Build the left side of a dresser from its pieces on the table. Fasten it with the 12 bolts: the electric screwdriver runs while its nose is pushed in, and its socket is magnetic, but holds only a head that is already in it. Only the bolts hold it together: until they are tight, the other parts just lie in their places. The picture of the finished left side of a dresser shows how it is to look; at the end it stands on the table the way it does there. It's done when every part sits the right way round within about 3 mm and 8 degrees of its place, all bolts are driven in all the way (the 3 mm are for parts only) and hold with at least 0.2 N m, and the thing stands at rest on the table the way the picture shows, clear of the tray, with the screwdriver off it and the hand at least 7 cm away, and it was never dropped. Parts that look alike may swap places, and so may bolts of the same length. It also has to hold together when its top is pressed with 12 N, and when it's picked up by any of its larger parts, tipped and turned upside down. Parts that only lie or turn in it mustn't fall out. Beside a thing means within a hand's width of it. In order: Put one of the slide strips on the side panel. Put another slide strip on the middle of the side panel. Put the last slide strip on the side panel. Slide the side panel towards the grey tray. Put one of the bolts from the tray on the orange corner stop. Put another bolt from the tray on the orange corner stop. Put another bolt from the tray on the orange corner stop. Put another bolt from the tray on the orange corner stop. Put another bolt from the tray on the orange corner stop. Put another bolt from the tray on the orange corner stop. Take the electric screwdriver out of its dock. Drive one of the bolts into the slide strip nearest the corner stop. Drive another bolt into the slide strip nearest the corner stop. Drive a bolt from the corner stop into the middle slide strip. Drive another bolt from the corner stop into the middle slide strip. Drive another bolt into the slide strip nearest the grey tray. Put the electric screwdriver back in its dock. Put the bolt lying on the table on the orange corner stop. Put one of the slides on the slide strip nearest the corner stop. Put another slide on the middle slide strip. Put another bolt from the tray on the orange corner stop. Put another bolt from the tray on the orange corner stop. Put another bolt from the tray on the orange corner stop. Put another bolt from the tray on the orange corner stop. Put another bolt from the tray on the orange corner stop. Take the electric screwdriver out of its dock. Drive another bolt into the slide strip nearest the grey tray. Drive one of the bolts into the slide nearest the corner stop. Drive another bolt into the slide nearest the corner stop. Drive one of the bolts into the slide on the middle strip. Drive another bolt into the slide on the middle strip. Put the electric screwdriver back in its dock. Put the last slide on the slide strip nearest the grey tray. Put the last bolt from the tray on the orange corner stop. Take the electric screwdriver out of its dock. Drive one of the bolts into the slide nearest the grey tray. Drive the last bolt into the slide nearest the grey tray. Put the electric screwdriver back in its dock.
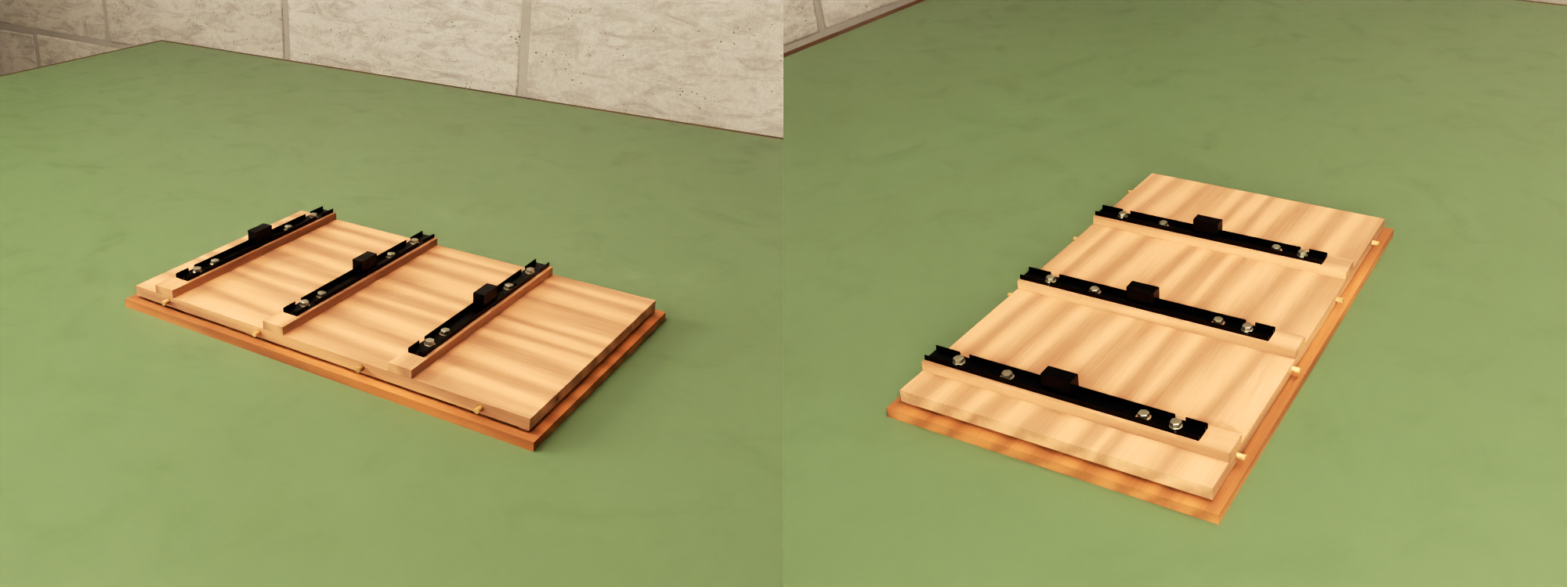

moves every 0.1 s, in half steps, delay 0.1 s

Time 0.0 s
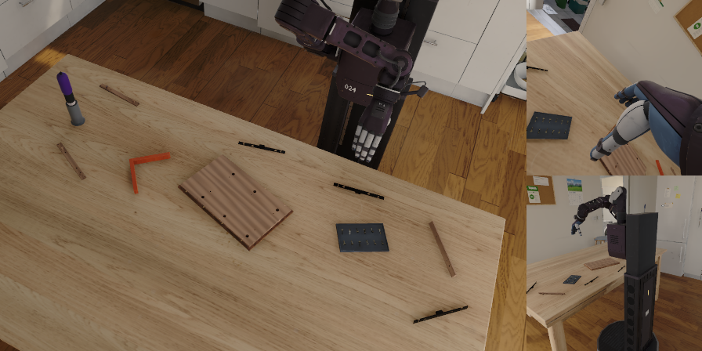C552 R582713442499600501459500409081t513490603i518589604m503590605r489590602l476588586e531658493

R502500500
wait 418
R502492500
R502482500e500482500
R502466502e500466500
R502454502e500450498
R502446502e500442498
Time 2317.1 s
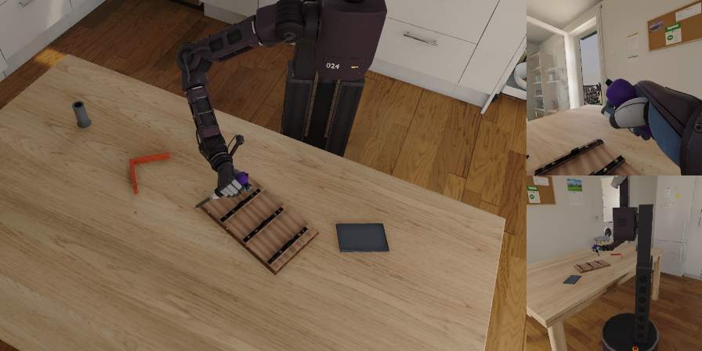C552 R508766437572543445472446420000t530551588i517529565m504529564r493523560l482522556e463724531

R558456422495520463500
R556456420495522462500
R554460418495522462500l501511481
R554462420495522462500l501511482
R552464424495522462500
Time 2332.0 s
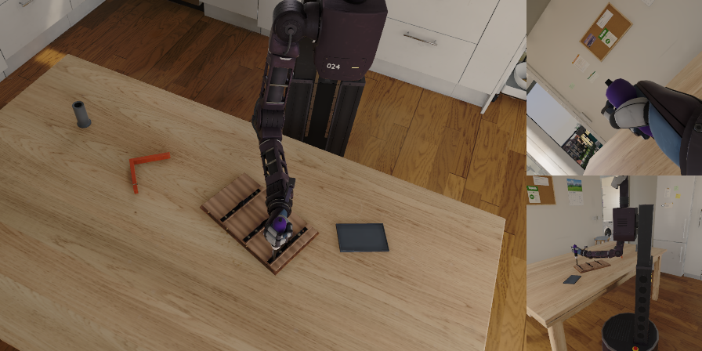C552 R533757396556487418417482447000t530550588i516528565m504528564r493523560l482523557e521761508

hold
hold
hold
hold
hold
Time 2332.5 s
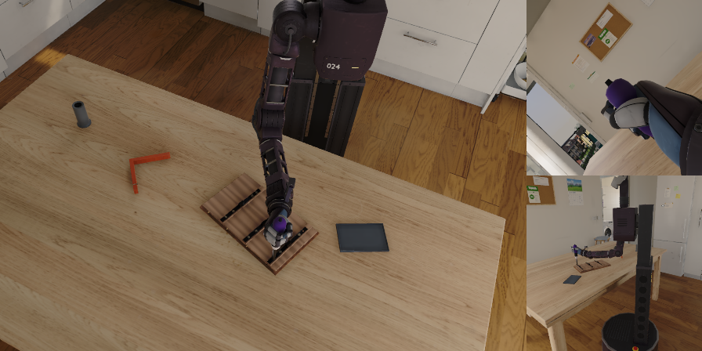C552 R533757396556487418417482447000t530550588i516528565m504528564r493523560l482523557e521761508

hold
R510506505496500504500
R527502518487500515500
R542502529478500526500
R551508536473500534500l499511483
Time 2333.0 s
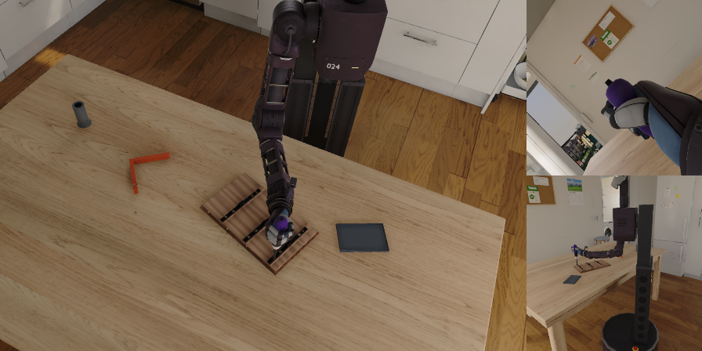C552 R535757397556487418418477448000t530550588i516528564m504528564r493523560l482523557e521761509

R553514538473500534500
R553518538473498534500
R546518532476498530500
R529508520l500511483
R512496507494498506500l500510483
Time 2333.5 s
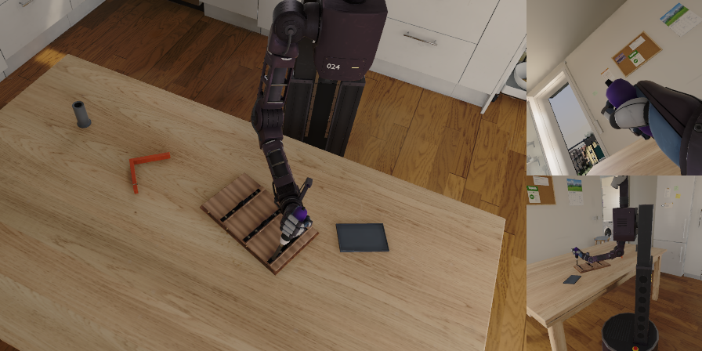C552 R547759406559487421429445455000t530550588i516528564m504528564r493523560l482523556e520761510

R504484502
R502482500l501510483
R502488502i501509478
hold
Rr498513481
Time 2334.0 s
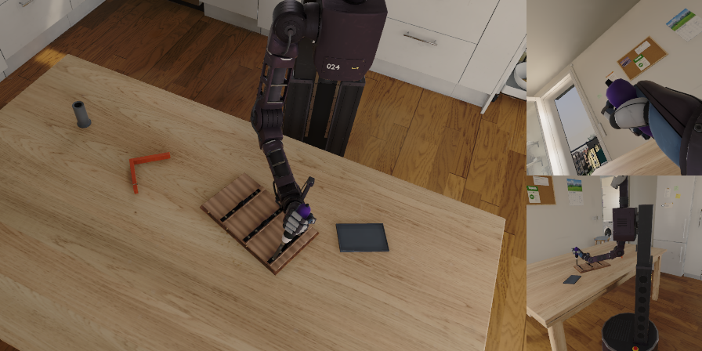C552 R548757407560486421431443457000t530550588i516528564m504528564r493523560l482523556e519761510

hold
hold
hold
hold
hold
hold
Rm501508477r499513481
hold
hold
hold
Rt498511494l501511483
hold
hold
hold
Rt498511494
hold
hold
Rl501510483
Rm500508477
hold
hold
hold
hold
hold
hold
Rt499511493
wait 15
Rt498511494
hold
hold
hold
hold
hold
hold
hold
hold
hold
hold
hold
hold
Rt498511493
hold
hold
hold
hold
hold
Rt499511494
hold
hold
hold
Rm501508477
hold
hold
hold
Ri500509478
hold
hold
hold
hold
Rl500510483
Rm500508477
hold
hold
hold
Rt498511493l501510483
hold
hold
hold
Ri501509478
hold
hold
hold
Rl501510482
Rr498513482
hold
hold
hold
hold
hold
hold
Rr499513481
hold
hold
Rl501511483
Rl502511483
hold
hold
hold
Rl501510483
hold
hold
hold
R502490500
R500476502502500504500
R487476511507496511500l500510483
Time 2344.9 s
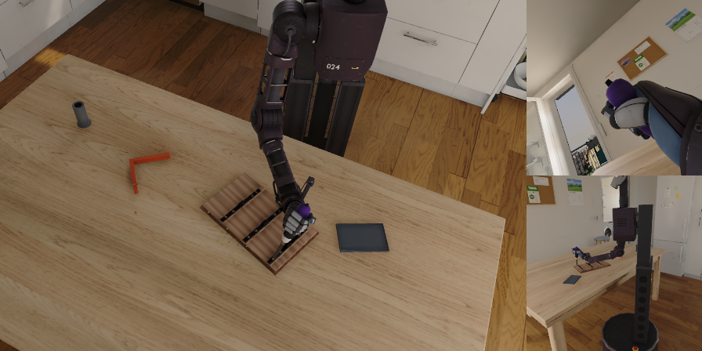C552 R548757407560486422430443457000t530550588i516528564m505528564r493523560l483523556e519761510

R466492531514488523500
R446514548522482534500
R431528561525478542500
R429536563527476544500
R429538565527476542500
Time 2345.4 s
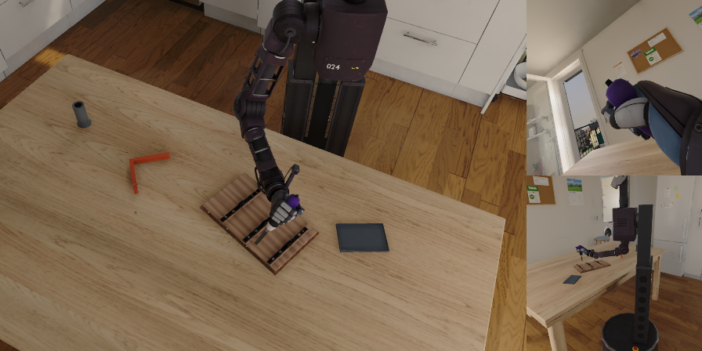C552 R539758415568508428447437443000t530550588i516528564m505528564r493523560l482523556e502758520

R431540563525476540500l501511483
R431542567525478540500
R431542567523478538500
R430546571523480536500
R429544569522480534500
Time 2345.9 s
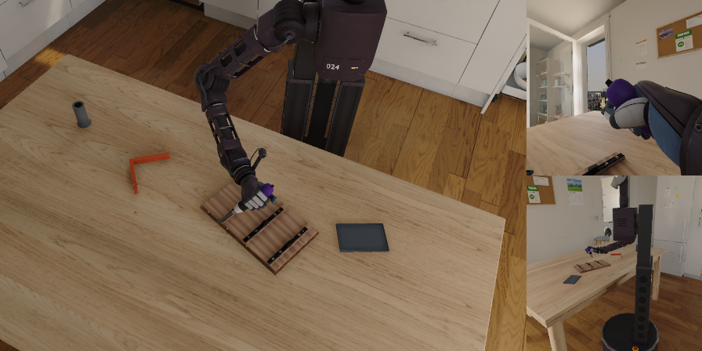C552 R522769432571545447481440423000t530550588i516528564m505528564r493523560l482523556e474739529

R429542565522482534500
R427540565522482534500
R427538565520482532500l501511484
R425538567520482532500
R425538567520482532500
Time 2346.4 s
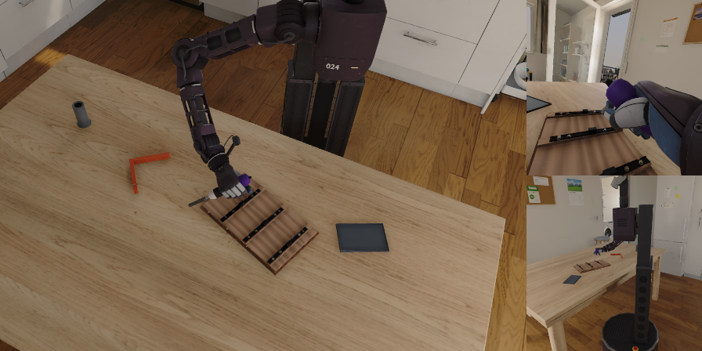C552 R504780448562571467507453412000t530550588i516528564m504528564r493523559l482523556e460718529

R425536567518484529500
R423536566518484529500
R425534567518484529500
R425532567518486527500l500510484
R427532563516486525500
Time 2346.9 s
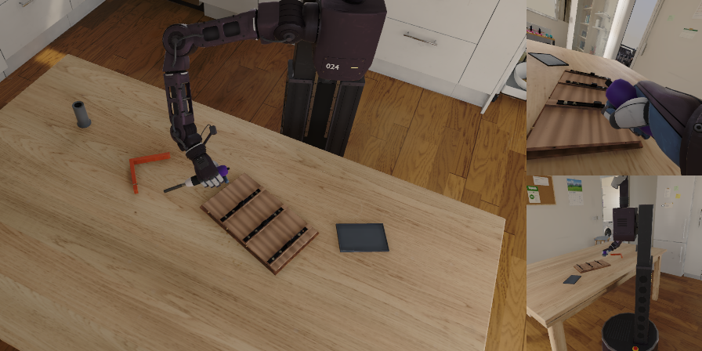C552 R485790465546588487529471409000t530550588i516528564m504528564r493523559l483523556e455705528

R432530557516486525500
R438528547514488523500
R447524542512490521500
R458524531509494515500
R468528520505496510500m501509477
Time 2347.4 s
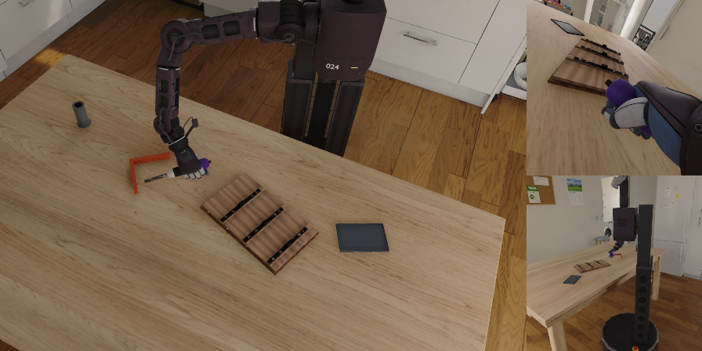C552 R469798479530595502542489410000t530550588i516528564m504528564r493523559l482523556e455702527

R481530509
R490528501
R496518498
hold
hold
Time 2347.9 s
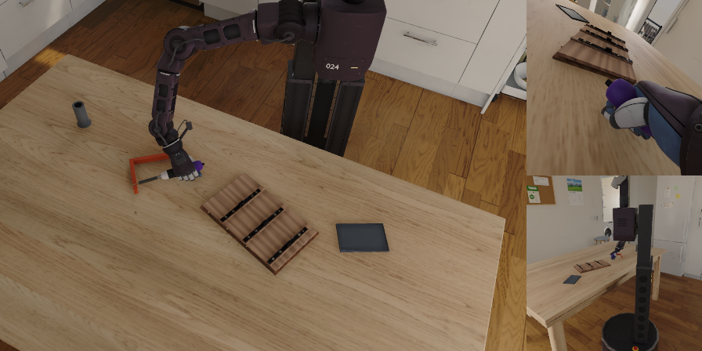C552 R463805482527596505544493411000t530550588i516528564m505528564r493523559l482523556e456709528

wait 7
Rl501511484
hold
hold
hold
hold
Rt499510494m500509477
hold
hold
R498498500
R496500500
R496500500l500510484
hold
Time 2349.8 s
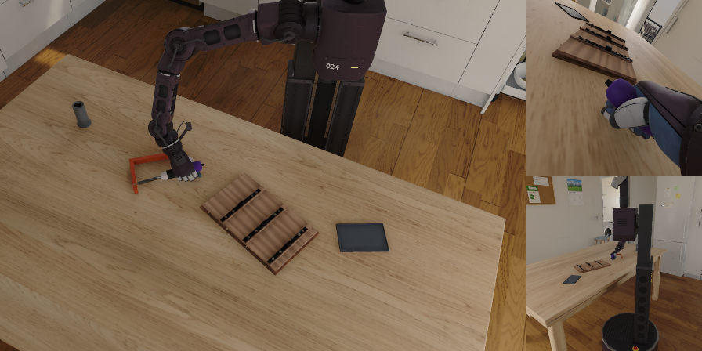C552 R463805482526596505544493411000t530550588i516528564m504528564r493523559l482524556e457709528

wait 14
Rt498511494l501511484
hold
hold
R500498502
hold
hold
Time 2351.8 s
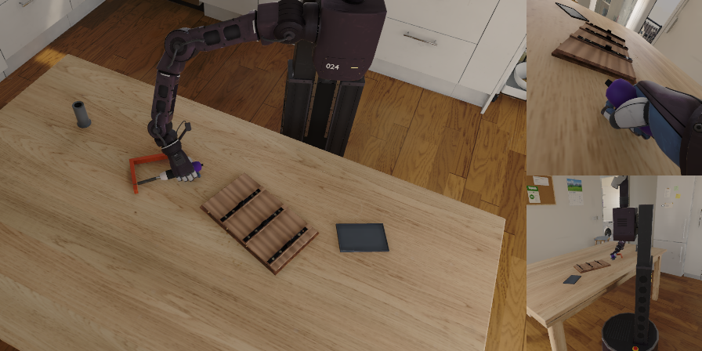C552 R462806482526596505544493411000t530550588i516528564m504528564r493523559l482524556e457710528

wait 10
Rl501511485
hold
Rr498513482
Rl500510484
hold
hold
Rm501509477
R500496498
Rr499513482
R498498498
hold
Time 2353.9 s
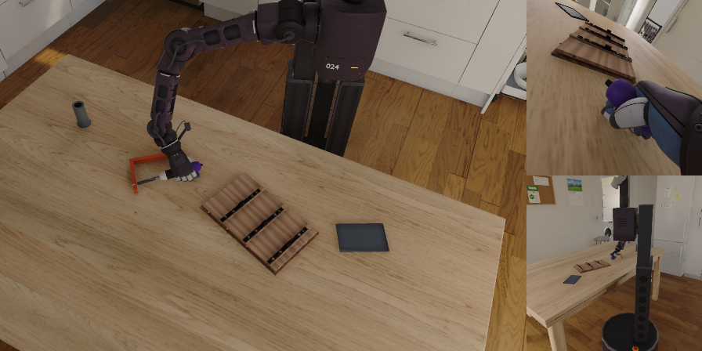C552 R462806482526596505544493411000t530550588i516528564m505528564r493523559l482524556e457710528

hold
R500498500
R498500500
hold
R498498498
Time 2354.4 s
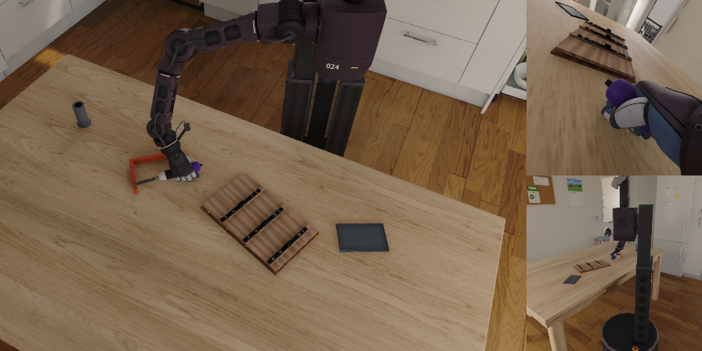C552 R462806482526596505544493411000t530550588i516528564m505528564r493523559l482524556e457710528

Rl501510484
R500496498
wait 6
Rm500509477
hold
hold
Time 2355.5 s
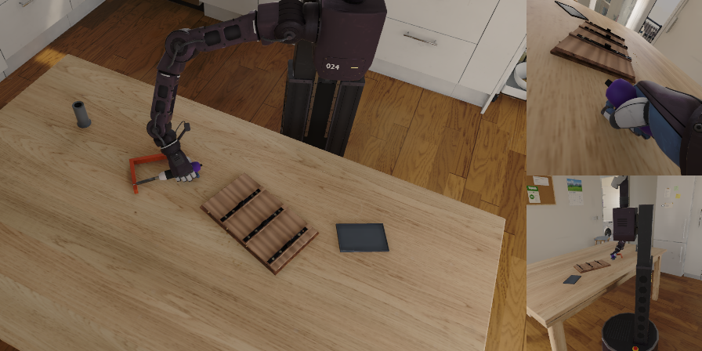C552 R462806482526597505544493410000t530550588i516528564m504528564r493523559l482524556e457710528

hold
hold
Rl500510483
hold
Rl501510483
hold
hold
hold
hold
hold
hold
hold
hold
hold
hold
Rl501510484
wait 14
Rm501509477
hold
hold
hold
Rl501511484
hold
hold
hold
hold
hold
hold
hold
hold
hold
hold
hold
Rm500509477
hold
hold
hold
hold
hold
hold
hold
hold
hold
hold
hold
Rr499513483
hold
hold
Rl501510485
hold
hold
hold
hold
hold
Rt499511494
hold
hold
Rl501510484
R500494500
R498484500
R498472500t498511493
R502462500r498513482
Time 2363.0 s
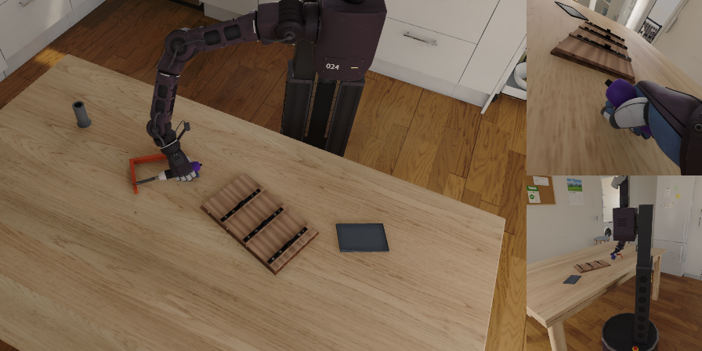C552 R461805482526597505544493410000t531550589i516528564m504528564r493523559l482524556e457709528

R504458500
R504462500
R504468498l500510484
Rr499513482l501510484
R502490500
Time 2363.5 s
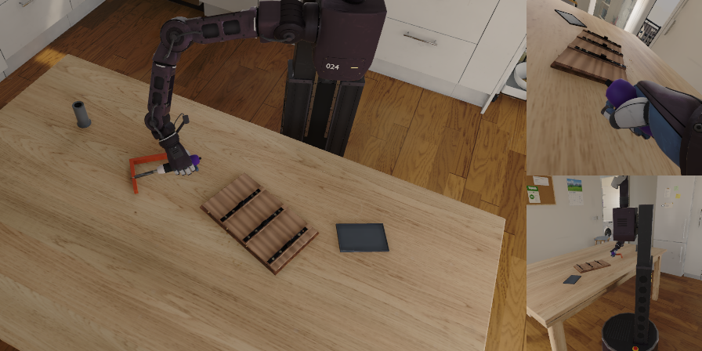C552 R461797482526596505544493410000t530550588i516528564m504528564r493523559l482524556e454700527

hold
Rl500510484
Rm501509477l501510484
hold
R502496498
R502486500
R502474500
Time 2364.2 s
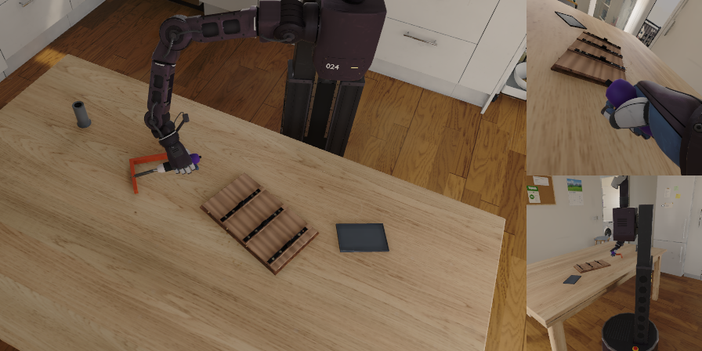C552 R462796482526596505544493410000t530550588i516528564m505528564r493523559l482524556e454699527

R500462500
R500458500
R500462500l500510484
R502470502
R502482500l501510484
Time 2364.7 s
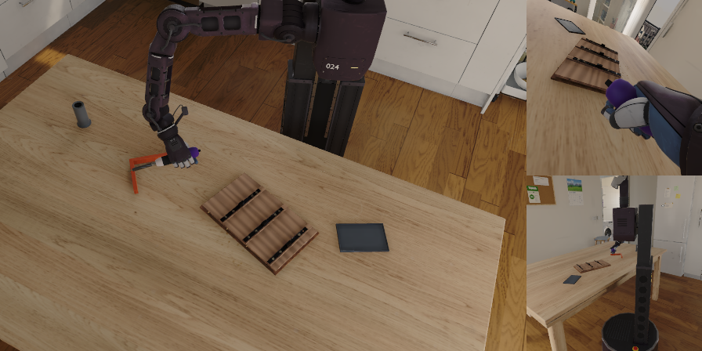C552 R461788482526596505544493410000t530550588i516528564m505528564r493523559l482524556e453690524

hold
hold
hold
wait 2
B500501499
Rm500509477 B499507493
